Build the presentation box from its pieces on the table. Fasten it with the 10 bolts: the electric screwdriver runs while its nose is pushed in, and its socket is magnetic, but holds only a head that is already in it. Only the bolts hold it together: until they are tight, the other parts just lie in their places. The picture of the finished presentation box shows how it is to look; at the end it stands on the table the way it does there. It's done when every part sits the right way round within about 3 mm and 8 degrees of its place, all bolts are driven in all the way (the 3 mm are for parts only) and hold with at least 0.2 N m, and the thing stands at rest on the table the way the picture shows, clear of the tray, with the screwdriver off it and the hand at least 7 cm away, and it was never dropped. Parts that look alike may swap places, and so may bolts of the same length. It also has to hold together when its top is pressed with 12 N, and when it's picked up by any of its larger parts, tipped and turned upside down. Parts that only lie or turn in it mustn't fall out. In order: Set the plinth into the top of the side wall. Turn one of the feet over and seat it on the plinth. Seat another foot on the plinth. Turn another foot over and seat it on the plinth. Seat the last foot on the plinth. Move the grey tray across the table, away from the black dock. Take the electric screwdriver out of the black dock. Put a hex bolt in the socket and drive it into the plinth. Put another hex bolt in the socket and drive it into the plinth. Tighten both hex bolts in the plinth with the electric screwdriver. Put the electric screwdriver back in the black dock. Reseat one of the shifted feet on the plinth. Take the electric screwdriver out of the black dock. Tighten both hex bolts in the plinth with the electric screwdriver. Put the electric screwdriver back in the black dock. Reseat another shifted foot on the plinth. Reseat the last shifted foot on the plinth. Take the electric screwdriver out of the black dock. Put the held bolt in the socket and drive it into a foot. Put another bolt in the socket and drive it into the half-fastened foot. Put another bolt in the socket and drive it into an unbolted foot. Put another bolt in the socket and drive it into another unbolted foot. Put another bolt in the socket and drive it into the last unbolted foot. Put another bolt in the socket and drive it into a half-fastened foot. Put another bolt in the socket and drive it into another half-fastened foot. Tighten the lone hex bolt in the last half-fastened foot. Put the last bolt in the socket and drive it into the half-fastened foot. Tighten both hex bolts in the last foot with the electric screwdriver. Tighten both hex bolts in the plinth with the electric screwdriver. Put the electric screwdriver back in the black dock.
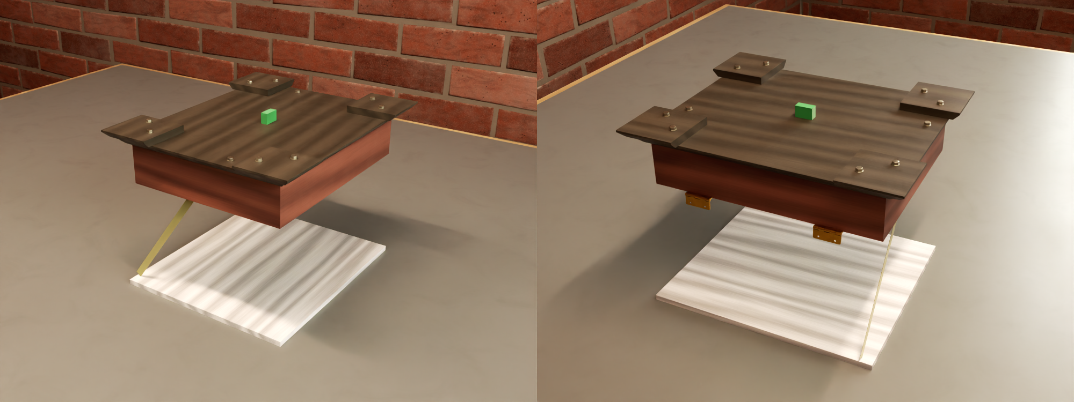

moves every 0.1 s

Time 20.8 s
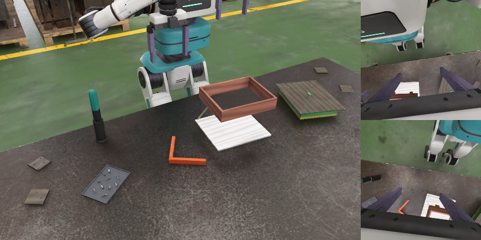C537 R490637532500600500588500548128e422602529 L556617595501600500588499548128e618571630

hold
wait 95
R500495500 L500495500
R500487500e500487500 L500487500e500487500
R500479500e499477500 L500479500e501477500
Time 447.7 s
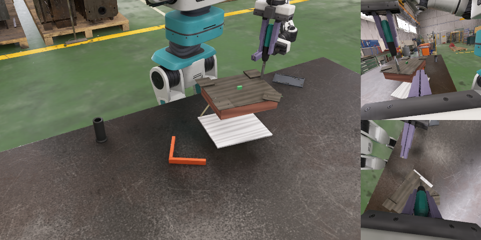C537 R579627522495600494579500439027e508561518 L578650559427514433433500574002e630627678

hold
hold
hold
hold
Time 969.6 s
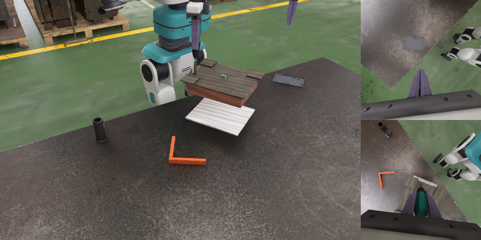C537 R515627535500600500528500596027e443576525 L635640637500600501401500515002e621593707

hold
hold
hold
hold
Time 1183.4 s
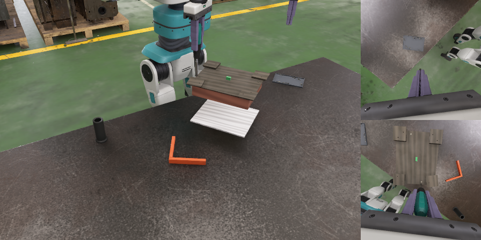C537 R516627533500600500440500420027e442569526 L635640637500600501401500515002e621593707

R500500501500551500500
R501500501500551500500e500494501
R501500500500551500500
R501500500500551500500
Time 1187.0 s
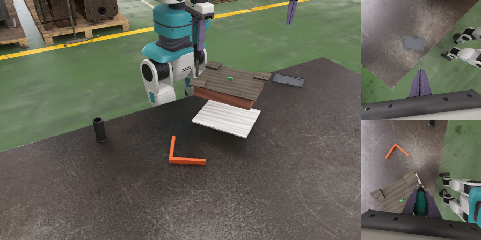C537 R517627533501600499453501588027e441564527 L635640637500600501401500515002e621593707

hold
hold
hold
hold
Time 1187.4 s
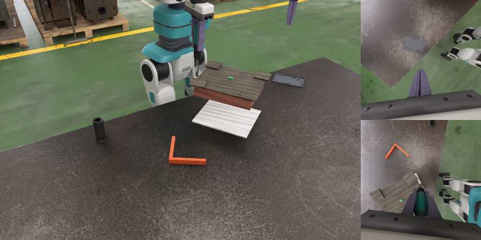C537 R517627533501600499453501588027e442564527 L635640637500600501401500515002e621593707

hold
hold
hold
hold
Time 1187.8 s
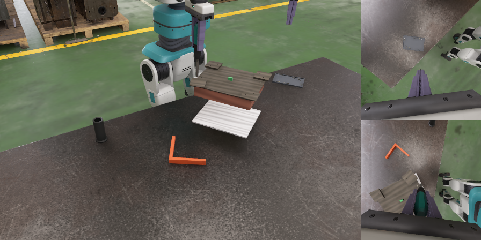C537 R517627533501600499453501588027e442564527 L635640637500600501401500515002e621593707

hold
hold
hold
hold
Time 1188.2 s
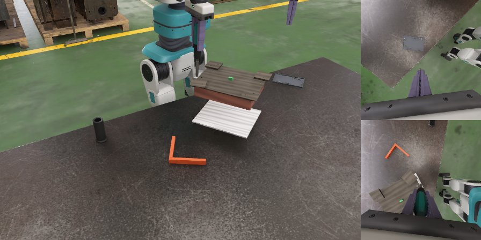C537 R517627533501600499453501588027e442564527 L635640637500600501401500515002e621593707

hold
hold
hold
hold
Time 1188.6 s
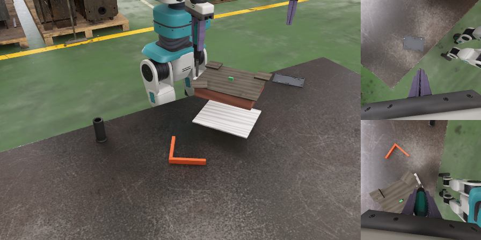C537 R517627533501600499453501588027e442564527 L635640637500600501401500515002e621593707

hold
hold
hold
hold
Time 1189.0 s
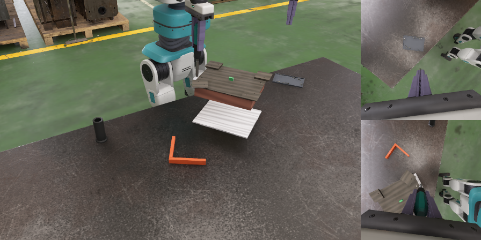C537 R517627533501600499453501588027e442564527 L635640637500600501401500515002e621593707

hold
hold
hold
hold
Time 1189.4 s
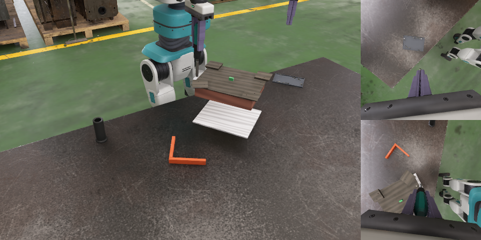C537 R517627533501600499453501588027e442564527 L635640637500600501401500515002e621593707

R500498500
R500496500
R500494501
R501492501
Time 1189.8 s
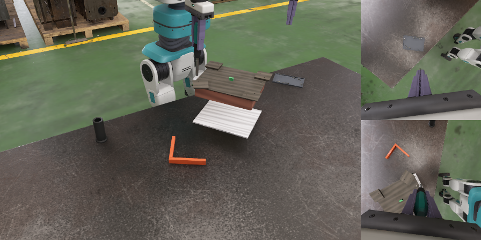C537 R517626533501600499453501588027e442564528 L635640637500600501401500515002e621593707

R501493500
R500495500
hold
hold
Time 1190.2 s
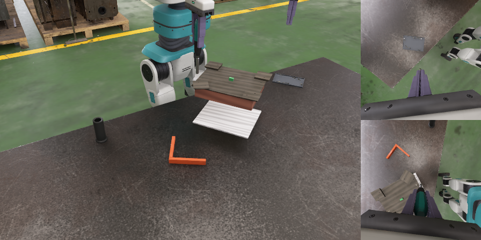C537 R517624533501600499453501588027e442563528 L635640637500600501401500515002e621593707

R500499500
hold
hold
hold
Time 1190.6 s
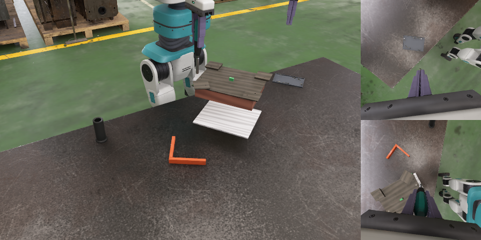C537 R517624533501600499453501588027e442563528 L635640637500600501401500515002e621593707

hold
hold
hold
hold
